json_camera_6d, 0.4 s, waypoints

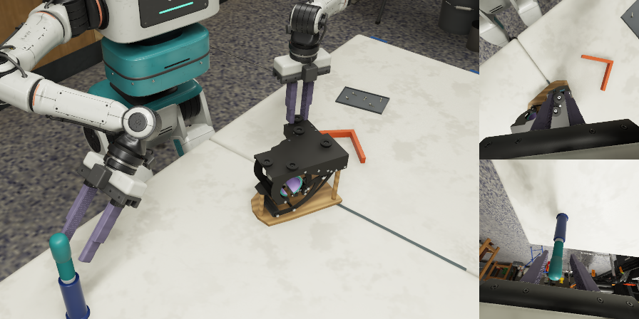R -302 160 1048, -48 88 4, 75 43 -51, 56. L 143 -109 1407, -2 77 63, 91 -25 33, 28. Base. Camera 971, 2 -78 -63
{"right": {"position": [-0.302, 0.160, 1.048], "rotation": [0.458, 0.217, 0.862, 0.747, 0.432, -0.506], "gripper": 0.056}, "left": {"position": [0.143, -0.109, 1.407], "rotation": [-0.418, -0.580, 0.699, 0.908, -0.252, 0.334], "gripper": 0.028}, "base": [0.000, 0.000, 0.000]}

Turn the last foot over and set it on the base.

{"right": {"position": [-0.302, 0.160, 1.048], "rotation": [0.458, 0.217, 0.862, 0.747, 0.432, -0.506], "gripper": 0.056}, "left": {"position": [0.143, -0.103, 1.411], "rotation": [-0.418, -0.580, 0.699, 0.908, -0.252, 0.334], "gripper": 0.025}, "base": [0.000, 0.000, 0.000]}
